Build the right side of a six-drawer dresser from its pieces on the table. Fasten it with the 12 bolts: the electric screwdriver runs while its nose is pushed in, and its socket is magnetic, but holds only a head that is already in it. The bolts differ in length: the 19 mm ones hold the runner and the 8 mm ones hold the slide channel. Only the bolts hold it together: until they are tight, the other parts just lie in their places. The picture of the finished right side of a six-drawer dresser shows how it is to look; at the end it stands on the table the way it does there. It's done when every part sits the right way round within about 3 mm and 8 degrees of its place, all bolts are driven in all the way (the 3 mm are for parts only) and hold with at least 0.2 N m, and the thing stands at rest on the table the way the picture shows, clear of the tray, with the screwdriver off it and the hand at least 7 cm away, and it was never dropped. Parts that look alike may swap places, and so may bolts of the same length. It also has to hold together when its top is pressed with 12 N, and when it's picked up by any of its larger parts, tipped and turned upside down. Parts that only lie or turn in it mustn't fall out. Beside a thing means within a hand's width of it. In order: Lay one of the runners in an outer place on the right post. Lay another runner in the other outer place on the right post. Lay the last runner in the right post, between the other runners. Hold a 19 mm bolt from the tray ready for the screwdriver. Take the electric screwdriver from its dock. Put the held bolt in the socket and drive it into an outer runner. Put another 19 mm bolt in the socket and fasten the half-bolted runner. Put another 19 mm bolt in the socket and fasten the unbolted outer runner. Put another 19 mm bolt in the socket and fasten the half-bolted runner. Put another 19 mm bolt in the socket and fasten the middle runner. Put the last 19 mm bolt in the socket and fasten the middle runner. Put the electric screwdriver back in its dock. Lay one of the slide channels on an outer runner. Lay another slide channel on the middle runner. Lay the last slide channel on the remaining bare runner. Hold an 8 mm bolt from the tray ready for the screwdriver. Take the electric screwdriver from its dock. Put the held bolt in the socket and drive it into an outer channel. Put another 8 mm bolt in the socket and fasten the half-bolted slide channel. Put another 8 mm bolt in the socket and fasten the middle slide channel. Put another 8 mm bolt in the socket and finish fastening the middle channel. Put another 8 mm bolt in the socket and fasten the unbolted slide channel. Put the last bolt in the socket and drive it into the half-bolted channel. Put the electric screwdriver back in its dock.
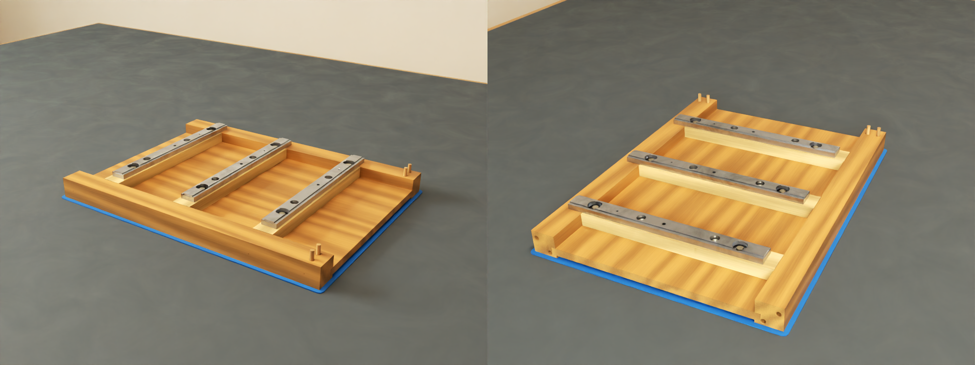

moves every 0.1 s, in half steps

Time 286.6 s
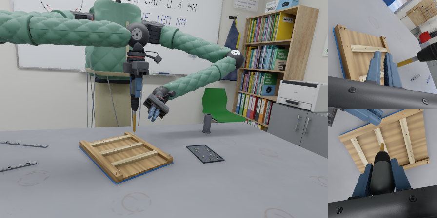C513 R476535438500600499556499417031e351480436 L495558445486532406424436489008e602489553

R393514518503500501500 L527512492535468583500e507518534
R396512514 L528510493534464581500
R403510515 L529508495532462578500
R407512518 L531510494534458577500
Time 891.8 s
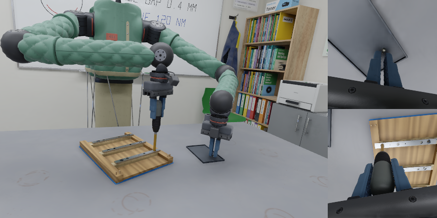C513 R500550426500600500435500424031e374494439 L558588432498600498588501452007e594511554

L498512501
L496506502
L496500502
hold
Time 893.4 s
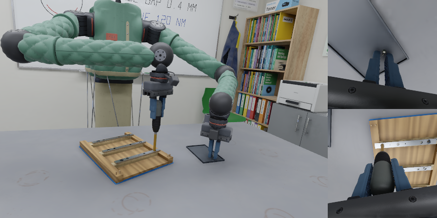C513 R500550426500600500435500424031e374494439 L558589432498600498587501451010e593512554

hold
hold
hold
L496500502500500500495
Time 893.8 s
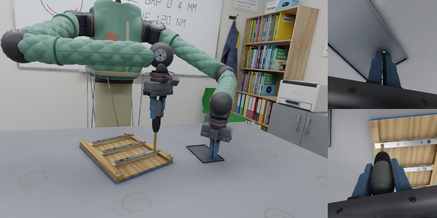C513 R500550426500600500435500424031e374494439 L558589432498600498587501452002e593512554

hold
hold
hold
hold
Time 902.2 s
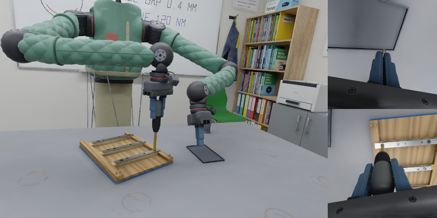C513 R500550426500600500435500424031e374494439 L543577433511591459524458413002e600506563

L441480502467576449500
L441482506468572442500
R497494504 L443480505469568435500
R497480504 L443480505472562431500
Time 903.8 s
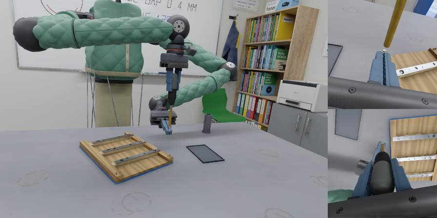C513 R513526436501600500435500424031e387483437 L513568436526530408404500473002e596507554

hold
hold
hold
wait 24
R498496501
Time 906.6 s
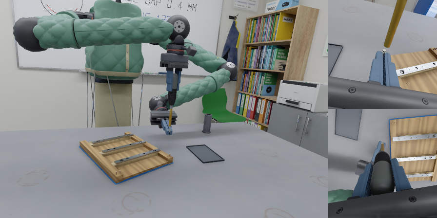C513 R513526436501600500435500424031e387483437 L513568436526530408404500473002e596507554

R499498498
R499500498
R500504500
R498508501
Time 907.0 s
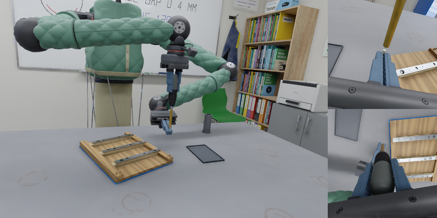C513 R514527435501600500435500424031e387484437 L513568436526530408404500473002e596507554

R496508502
R496506502
R497504504
hold
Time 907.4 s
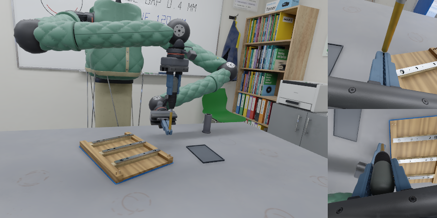C513 R514529435501600500435500424031e387485437 L513568436526530408404500473002e596507554

hold
R496498502
R498498501 L496494502
hold
hold
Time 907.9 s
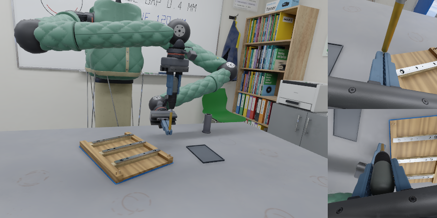C513 R514529435500600500435500424031e387485437 L513568436526531408404500473002e596507554

hold
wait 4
Re505488497
R496496502 Le498496492
hold
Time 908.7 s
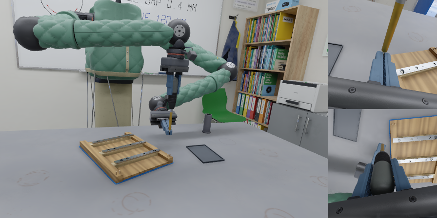C513 R514529435500600500435500424031e387482437 L513568436526530408404500473002e596506553

hold
hold
R498498501
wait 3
R496496502
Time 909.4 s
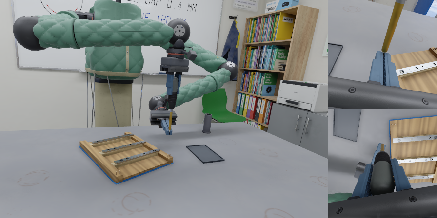C513 R514529435500600500435500424031e387482437 L513568436526531408404500473002e596506553

hold
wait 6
R498498501499498498500
R499496503498478501500
R499496503498456501500
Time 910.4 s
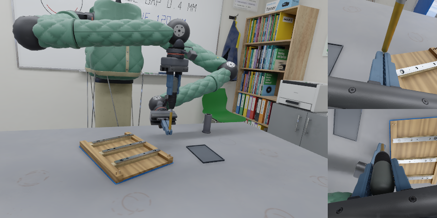C513 R514529435500600500439500420031e387482437 L513568436526530408404500473002e596506553

R499498503499446498500
R496498502499444498500
R496496502499444498500
R498496501500444500500
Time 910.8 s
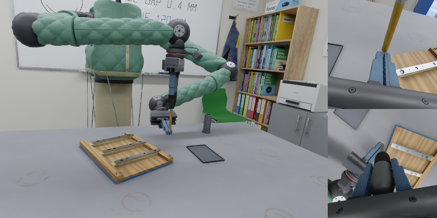C513 R514529436501600500476500403031e387479436 L513568436526530408404500473002e596506553

R499496503500444500500
R499496503497444499500
R497496504499444498500
R496496502499446498500
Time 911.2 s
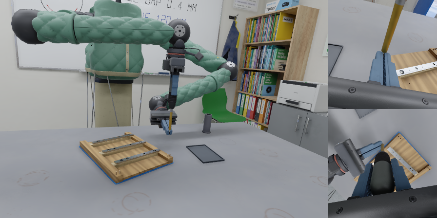C513 R514529436500600500518500402031e387477436 L513568436526530408404500473002e596506553

R496496502500466500500
hold
hold
R498494501499500498500
hold
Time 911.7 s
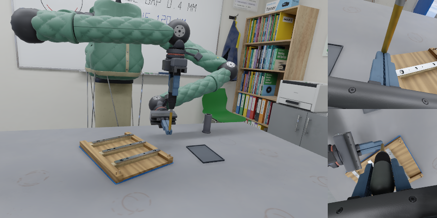C513 R514529436500600500533500406031e387477436 L513568436526530408404500473001e596506553

hold
R499496503
hold
R498498501
L498496501
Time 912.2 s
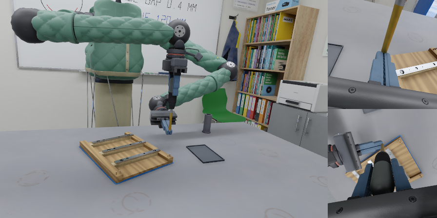C513 R514529436500600500533500406031e387477436 L513568436526530408404500473001e596506553

hold
hold
hold
R497498504
hold
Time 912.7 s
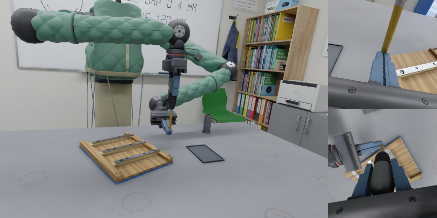C513 R514530436501600500533499406031e387477436 L513568436526530408404500473001e596506553

hold
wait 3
R498498501
hold
hold
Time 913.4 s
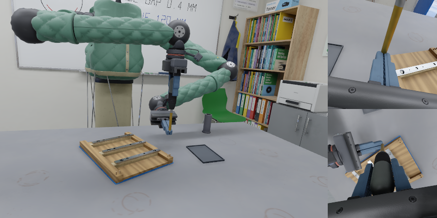C513 R514530436500600500533499406031e387477436 L513568436526530408404500473001e596506553

hold
hold
hold
hold
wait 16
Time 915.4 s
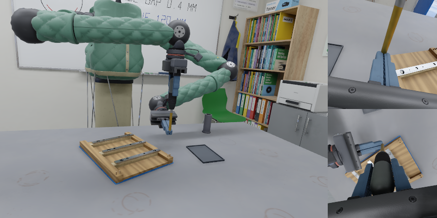C513 R514530436500600500533499406031e387477436 L513568436526530408404500473001e596506553

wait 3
L496496502500500500514
L496496502500500500508
hold
hold
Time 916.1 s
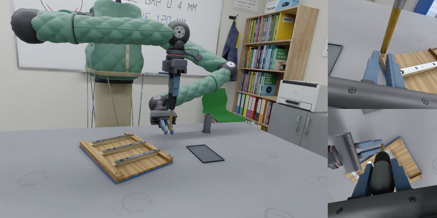C513 R514530436500600499533499406031e387477436 L513568436526531408404500473009e596506553

hold
hold
L498490514
L495480536
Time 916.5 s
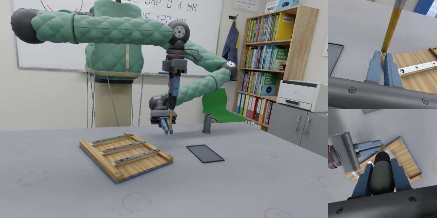C513 R514530436501600500533500406031e387477436 L513567438526531408404500473008e596506554

R490498489 L511466537510500502500
R483500468 L543456515522500505500
R461504450 L571448491533500509500
R432512441 L579450480536500510500e539404517
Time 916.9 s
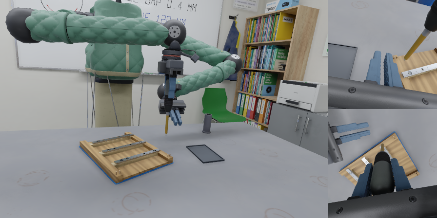C513 R509531428501600499533499406031e383477435 L524558440524547415404500473008e603495560

R412518440 L576448477536500510500
R405518439 L576446479536500510500
R407516440 L578446483536500510500
R413516442501500502500 L578448487536500510500
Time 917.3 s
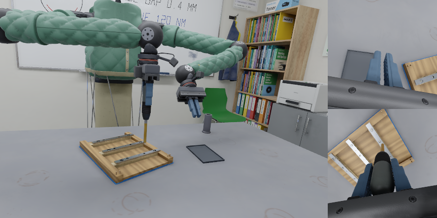C513 R489536415501600500533499406031e365478435 L540548435520568430404500473008e610476564

R418518444 L576446488536500510500
R420518443 L578444487536500510500
R436522453 L577446485536500510500
R458530473 L578446487537500509500
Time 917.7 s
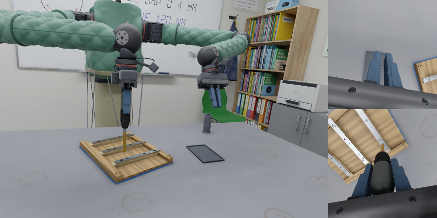C513 R475542404500600500533500406031e352479436 L558537432514585450404500473008e612462567

R480526492 L579446489537500509500
R493512499 L579442489536500511500
L576444488536500510500
L574444487536500510500e481470447
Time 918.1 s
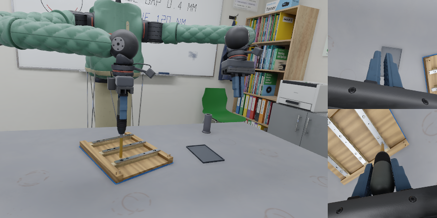C513 R473545403500600500533500406031e350481436 L575525429506596474403499474008e612453564

R496494502501500497500 L569444487535500508500
L572444488533500509500
L558456492528500507500
L546460494521498503500
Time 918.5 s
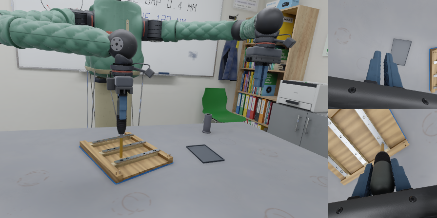C513 R473545403501600501533500406031e350480437 L589515427500600496403499474008e608448556

L525472497514500502500
hold
L499494503
hold
